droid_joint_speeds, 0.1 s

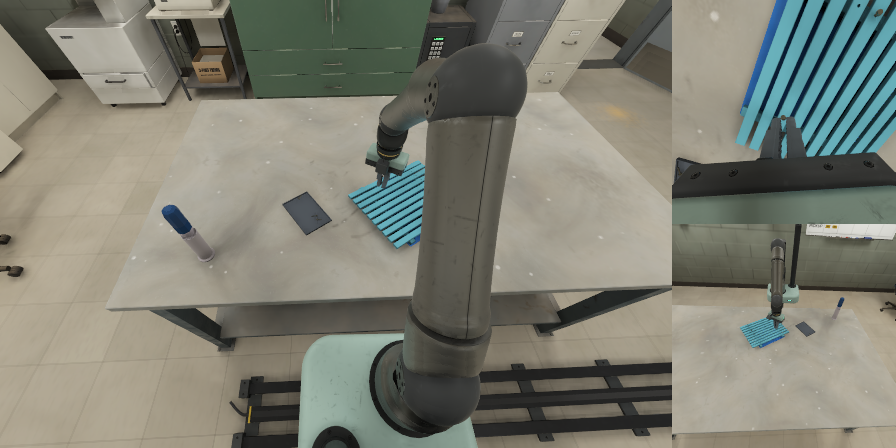R joints 2 34 2 98 -2 47 30, 578 -7 76, 2 -1 -100, -48 -88 0, 6. Torso joints 431. Base. Camera 4 149 672, 57 -1 -82, -2 -100 0

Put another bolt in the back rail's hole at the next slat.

[-0.16, -0.03, -0.34, 0.08, -0.12, -0.36, 0.56, 1.00, 0.000, 0.000, 0.000, 0.00]
